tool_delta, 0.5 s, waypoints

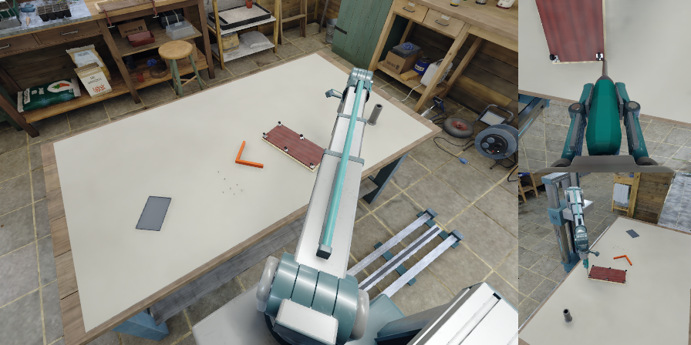R 339 727 798, -5 100 2, 68 2 74, 28. Base. Camera 902, 0 79 61, 100 0 0

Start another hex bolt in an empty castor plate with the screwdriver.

R499494516500500500472 B500500500
